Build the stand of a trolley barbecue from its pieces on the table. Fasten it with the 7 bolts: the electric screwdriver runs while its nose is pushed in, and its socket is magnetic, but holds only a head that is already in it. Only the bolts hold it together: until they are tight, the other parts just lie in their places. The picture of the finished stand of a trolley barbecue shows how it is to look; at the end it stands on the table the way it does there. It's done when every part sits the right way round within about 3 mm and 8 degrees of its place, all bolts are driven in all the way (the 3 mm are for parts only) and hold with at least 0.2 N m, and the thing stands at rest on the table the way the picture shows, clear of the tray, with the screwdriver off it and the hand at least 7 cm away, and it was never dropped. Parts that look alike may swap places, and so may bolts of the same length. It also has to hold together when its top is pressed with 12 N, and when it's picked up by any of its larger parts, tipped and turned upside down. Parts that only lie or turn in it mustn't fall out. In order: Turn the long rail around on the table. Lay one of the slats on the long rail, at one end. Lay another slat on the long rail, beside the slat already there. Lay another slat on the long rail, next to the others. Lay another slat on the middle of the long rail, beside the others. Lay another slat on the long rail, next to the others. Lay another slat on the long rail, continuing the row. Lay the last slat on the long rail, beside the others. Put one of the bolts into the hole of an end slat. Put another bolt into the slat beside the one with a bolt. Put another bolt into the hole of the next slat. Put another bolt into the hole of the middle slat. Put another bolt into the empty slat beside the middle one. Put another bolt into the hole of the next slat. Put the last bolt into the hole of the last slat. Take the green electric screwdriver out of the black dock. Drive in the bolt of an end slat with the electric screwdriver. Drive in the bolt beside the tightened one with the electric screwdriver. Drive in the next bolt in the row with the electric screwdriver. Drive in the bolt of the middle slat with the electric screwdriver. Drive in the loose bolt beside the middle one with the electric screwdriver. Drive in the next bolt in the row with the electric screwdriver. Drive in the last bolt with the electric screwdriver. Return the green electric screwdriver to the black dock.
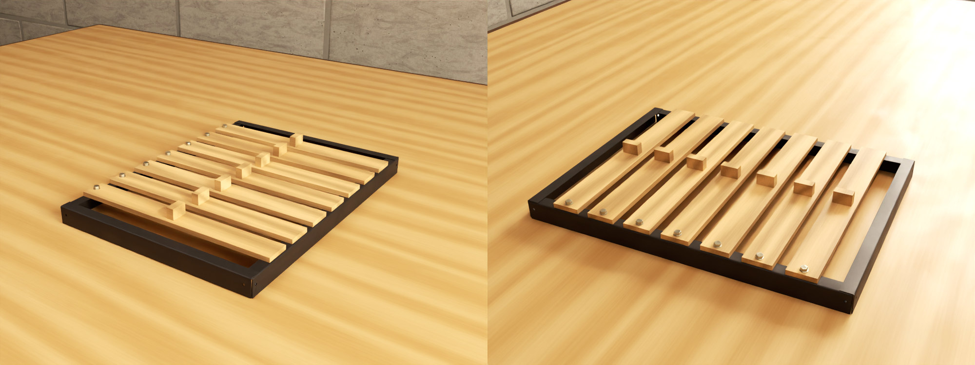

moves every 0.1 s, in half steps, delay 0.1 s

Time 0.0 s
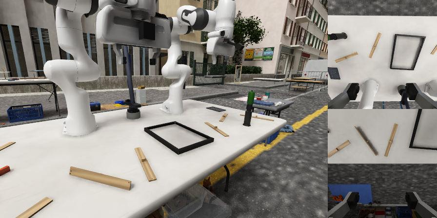C514 R484496362500600500578500562080e401425447 L574493464499600500422499437080e526422572

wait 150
R498502499500500500460 L500502500500500500462
R492510487498504499460 L493518500
R483520473497510498460 L484538501
R468532452495516496464 L469562502500502500500
R459542438494520495500 L456578502500504500500
